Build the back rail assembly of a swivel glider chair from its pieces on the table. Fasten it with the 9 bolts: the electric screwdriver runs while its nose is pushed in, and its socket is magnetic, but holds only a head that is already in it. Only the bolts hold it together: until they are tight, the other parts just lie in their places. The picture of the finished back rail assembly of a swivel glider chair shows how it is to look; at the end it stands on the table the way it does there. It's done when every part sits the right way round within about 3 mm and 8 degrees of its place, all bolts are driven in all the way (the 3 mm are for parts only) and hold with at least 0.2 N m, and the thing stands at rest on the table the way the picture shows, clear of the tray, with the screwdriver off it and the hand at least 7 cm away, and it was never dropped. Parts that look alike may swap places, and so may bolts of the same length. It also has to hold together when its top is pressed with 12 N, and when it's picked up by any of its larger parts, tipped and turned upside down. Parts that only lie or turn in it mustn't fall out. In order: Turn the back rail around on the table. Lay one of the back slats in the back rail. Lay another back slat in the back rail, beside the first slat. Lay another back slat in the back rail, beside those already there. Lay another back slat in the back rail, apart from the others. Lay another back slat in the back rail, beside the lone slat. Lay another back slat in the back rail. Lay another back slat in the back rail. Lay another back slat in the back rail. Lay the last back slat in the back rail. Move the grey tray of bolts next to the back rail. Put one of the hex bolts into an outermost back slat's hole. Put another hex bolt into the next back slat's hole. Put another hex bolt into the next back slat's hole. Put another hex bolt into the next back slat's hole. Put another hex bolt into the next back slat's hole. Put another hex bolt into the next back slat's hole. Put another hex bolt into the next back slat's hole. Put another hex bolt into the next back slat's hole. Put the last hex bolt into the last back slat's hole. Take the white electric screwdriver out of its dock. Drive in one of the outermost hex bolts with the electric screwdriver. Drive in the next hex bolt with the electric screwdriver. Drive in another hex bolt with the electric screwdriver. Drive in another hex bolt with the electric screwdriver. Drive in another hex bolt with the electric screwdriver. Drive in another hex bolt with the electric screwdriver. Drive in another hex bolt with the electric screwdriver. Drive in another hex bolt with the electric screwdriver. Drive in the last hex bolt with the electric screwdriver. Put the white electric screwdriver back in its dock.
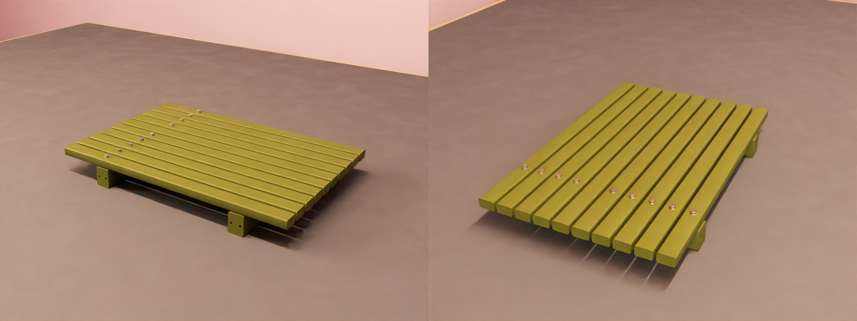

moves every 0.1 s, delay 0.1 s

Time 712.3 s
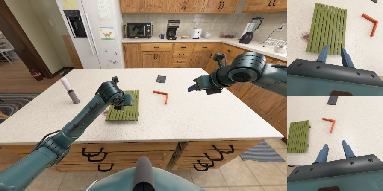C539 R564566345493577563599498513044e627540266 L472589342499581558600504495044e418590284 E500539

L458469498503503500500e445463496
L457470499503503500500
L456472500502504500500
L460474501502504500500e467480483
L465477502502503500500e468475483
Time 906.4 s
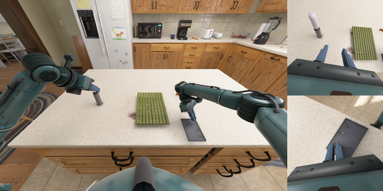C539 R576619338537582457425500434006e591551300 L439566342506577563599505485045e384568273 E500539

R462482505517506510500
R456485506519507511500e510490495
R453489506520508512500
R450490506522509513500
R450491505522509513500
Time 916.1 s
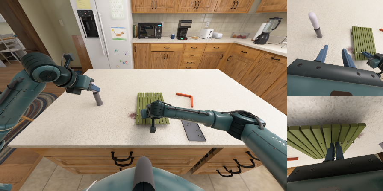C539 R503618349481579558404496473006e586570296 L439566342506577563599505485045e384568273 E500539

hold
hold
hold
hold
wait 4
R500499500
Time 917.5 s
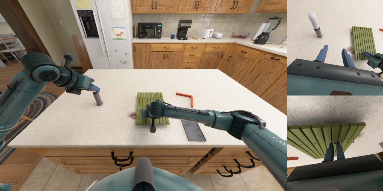C539 R503617349481580558404496473010e586570296 L439566342506577563599505485045e384568273 E500539

R500495500
R500491499
R500485497
R501480496
R504476494499499499500
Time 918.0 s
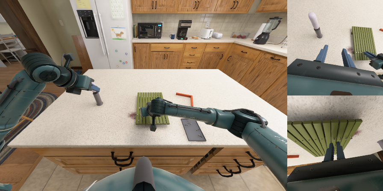C539 R503612348481579558404496473010e587568296 L439566342506577563599505485045e384568273 E500539

R510476492496498497505
R519479490492496495500e513480501
R529486487487494492511
R540493483482492489500
R547499479479490486500
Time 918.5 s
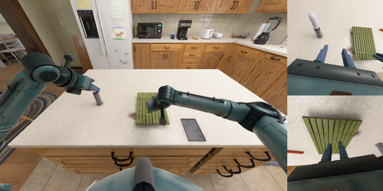C539 R513602342485588544406500467021e593560297 L439566342506577563599505485045e384568273 E500539

R551503479478489485500
R552507479477489485500
R553509479476489485500
R554510479476489485500e512491493
R553510480477489485500
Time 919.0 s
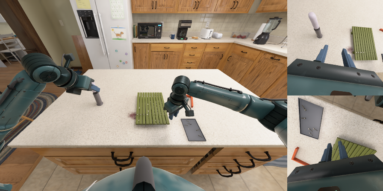C539 R541605330505600504416507447021e603554292 L439566342506577563599505485045e384568273 E500539

R552511480477489485500e507488497
R552514481477489485500e505482500
R550516483479490486500e502480501
R544519485482491487500e498485503 Le500500500
R536520488485493489500e495490505
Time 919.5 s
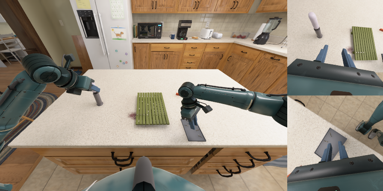C539 R569613319533589468429501429021e607547290 L439567342506577563599505485045e384569273 E500539

R525519492489495493500e494495506
R514515495494497496500
R506513498e496502503
R501508500
hold
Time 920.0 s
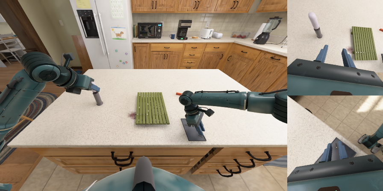C539 R578620315544580459434498425021e604544293 L439566342506577563599505485045e384569274 E500539

R500502500
R500500500
hold
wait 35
R500501500500500500503
R500502500
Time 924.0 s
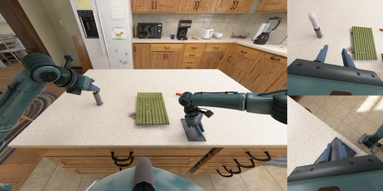C539 R578621315544580459434498425021e604544293 L439567342506577563599505485045e384568273 E500539

R500504500499500499494
R499505500
R499506500
R500506500500500500495
R500506499
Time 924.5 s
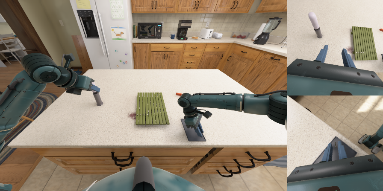C539 R578623315544579459434498425018e603546294 L439567342506577563599505485045e384568273 E500539

R500506499
R500505499
R499505500
R499504501
R500504500
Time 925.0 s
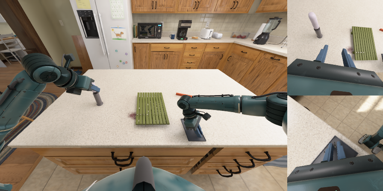C539 R578626315544579459434498425013e602547294 L439567342506577563599505485045e384568273 E500539

R500504500
R500504500
R500500500
hold
hold
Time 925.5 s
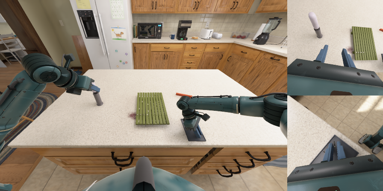C539 R578628315545579459434498425013e602548294 L439567342506577563599505485045e384568273 E500539

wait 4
R500500500500500500495
hold
R500500500500500500497
hold
hold
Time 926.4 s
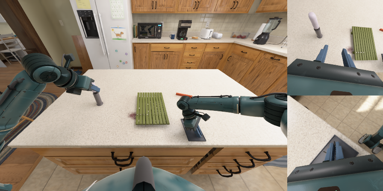C539 R578627315544579459434498425006e602548294 L439567342506577563599505485045e384568273 E500539

R500500500500500500497
hold
hold
R500500500500500500504
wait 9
R500498500
R500494500
R499488500501501500500
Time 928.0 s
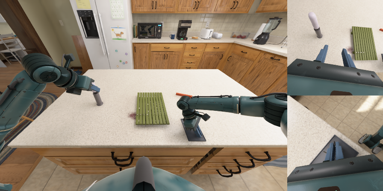C539 R578627315544579459434498425006e602548294 L439567342506577563599505485045e384568273 E500539

R498482501
R492478504504502502500
R484477508508504505500
R475478512512506508500
R467480515515508511500
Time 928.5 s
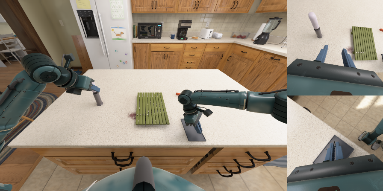C539 R574618317540584463431501427006e604543293 L439567342506577563599505485045e384568273 E500539

R461484518519509512500
R458487520521510513500e501492499
R457489521521510514500 Le500500500
R457491521521510515500e500497500
R458494521521510514500
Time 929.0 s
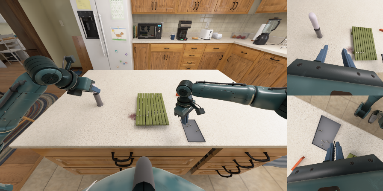C539 R551610328513599493418507443006e605540292 L439567342506577563599505485045e384569273 E500539

R458493521522510514500
R458498520522510514500
R459500521522510514500
R460502521521509514500
R462502520520509513500e487513508
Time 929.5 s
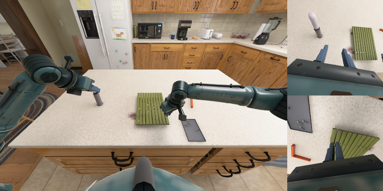C539 R530607340492595529408505460006e603543294 L439567342506577563599505485045e384569273 E500539

R467505517517508511500
R474510513514506509500
R484514509509504506500
R492516505505502503500
R497514502
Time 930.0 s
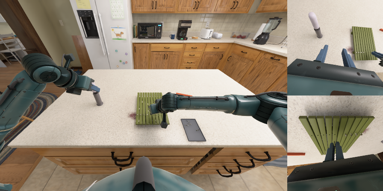C539 R514610348481581555404496473006e596550297 L439567342506577563599505485045e384568273 E500539

R500511500501500500500
R501506500
hold
hold
hold
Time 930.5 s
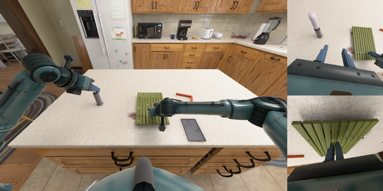C539 R514615349481580557404496473006e595554297 L439567342506577563599505485045e384568273 E500539

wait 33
R500501500500500501500
R499502499499500502500
R499502499499500503500
R500502500
R500502500
hold
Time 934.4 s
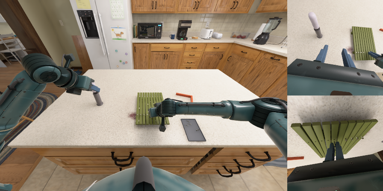C539 R514615349478580557404493473006e596554296 L439567342506577563599505485045e384569273 E500539

R499502500
hold
R500502500
hold
hold
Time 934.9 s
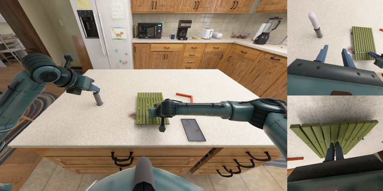C539 R513616349478580557404493473006e596555296 L439567342506577563599505485045e384568273 E500539

hold
R500501500
hold
hold
R500501500
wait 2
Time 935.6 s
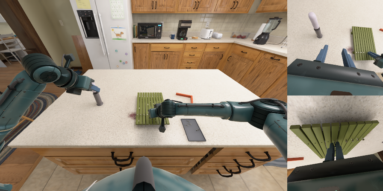C539 R513617349478580557404493473006e596555296 L439567342506577563599505485045e384568273 E500539

hold
hold
hold
hold
hold
R500501500
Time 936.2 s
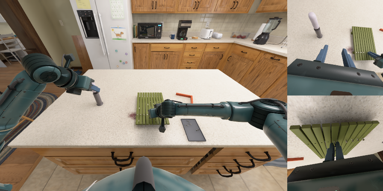C539 R513617349478580557404493473006e596555296 L439567342506577563599505485045e384568273 E500539

hold
hold
hold
hold
R500502500
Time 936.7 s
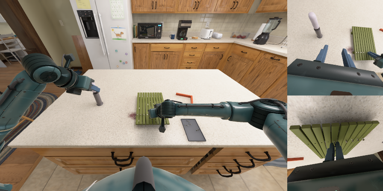C539 R513617349478579557404493473006e596555296 L439567342506577563599505485045e384569273 E500539

hold
R500501500
hold
hold
hold
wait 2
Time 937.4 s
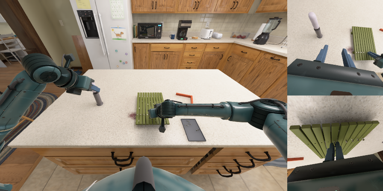C539 R513617349478579557404493473006e596555296 L439567342506577563599505485045e384569273 E500539

Re501531489
hold
R502502501500501500500
hold
R500501501
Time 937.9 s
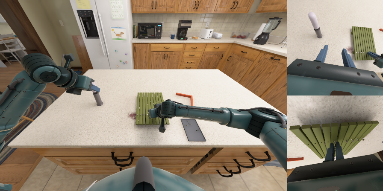C539 R513617349478579557404493474006e597563293 L439567342506577563599505485045e384569273 E500539

hold
hold
hold
hold
R500500501
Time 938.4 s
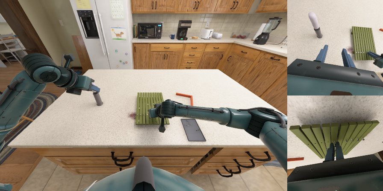C539 R513617349478579557404493474006e597563294 L439567342506577563599505485045e384569273 E500539

hold
hold
hold
hold
hold
hold
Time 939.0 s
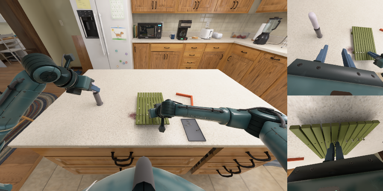C539 R513617349479580557404493474006e596563293 L439567342506577563599505485045e384568273 E500539

hold
R500501500
hold
hold
R500501500
hold
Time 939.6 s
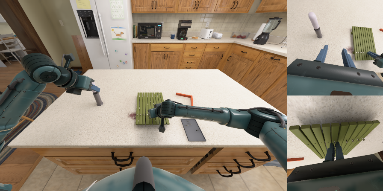C539 R513617349479580557404493474006e596563293 L439567342506577563599505485045e384568273 E500539

R500501500
hold
R500501500
hold
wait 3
Re498526489
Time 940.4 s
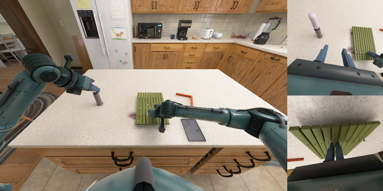C539 R513618349479580557404493474006e596564293 L439567342506577563599505485045e384568273 E500539

hold
hold
R500500500
hold
hold
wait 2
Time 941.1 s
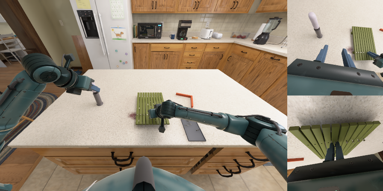C539 R513618349479580557404493474006e596570291 L439567342506577563599505485045e384568273 E500539

hold
hold
hold
hold
R500499499
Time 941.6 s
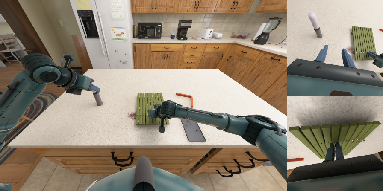C539 R513618349479580557404493474006e596570291 L439567342506577563599505485045e384568273 E500539

R500499499500500500514
R500499499500500500504
R500498500
hold
R500499500
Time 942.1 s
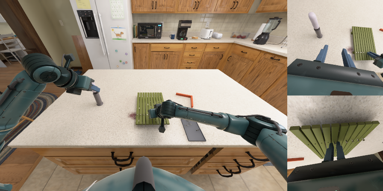C539 R513617349479579557404493474010e596570291 L439567342506577563599505485045e384568273 E500539

R500497499
R500494499
R500490499
R501486498
R502481497
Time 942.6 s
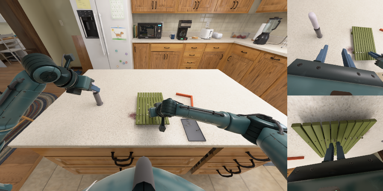C539 R513614348479580557404493474010e596569291 L439567342506577563599505485045e384568273 E500539

R502476495500499499505
R506477493498496497500
R511480492497493494505
R518486492495490490500
R523492492493486486504
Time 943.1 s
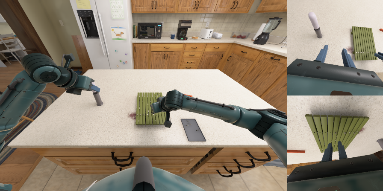C539 R517603344480582553406498467018e599563292 L439567342506577563599505485045e384568273 E500539

R527497491491482484500
R529499490491481483500e511479498
R530501490491481482500
R531502490490480481500
R531504490490480482500
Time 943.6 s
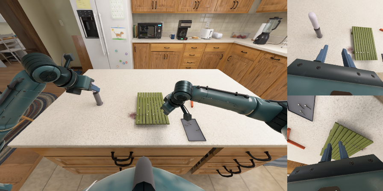C539 R533602338493594534425517437022e605553290 L439566342506577563599505485045e384568273 E500539

R531505491490480482500
R531506490490480481500
R532505490491480481500
R532507490491480482500
R532509490491480482500
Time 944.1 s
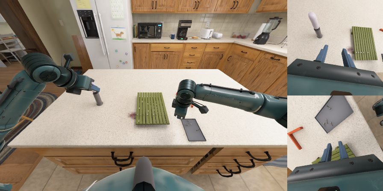C539 R551605332516597518461523411022e608548289 L439566342506577563599505485045e384568273 E500539

R532510491491481481500
R533510491491481481500
R533512491490480482500e504495497
R532513492490480482500
R529514493492482483500
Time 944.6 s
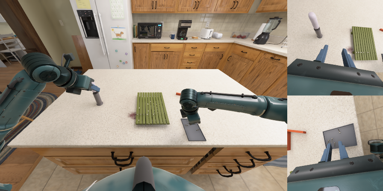C539 R569610327543589512503512401022e611546287 L439566342506577563599505485045e384568274 E500539

R525516493493484485500
R519517495494488489500
R512517497496492493500
R506514499498496496500
R502510499
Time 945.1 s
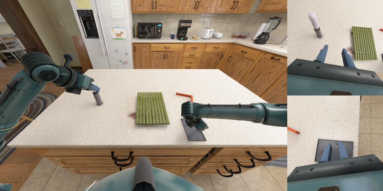C539 R581619324558580515527499404022e612547286 L439566342506577563599505485045e384568274 E500539

R500506500
R500503500
hold
hold
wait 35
R500500500500500500497
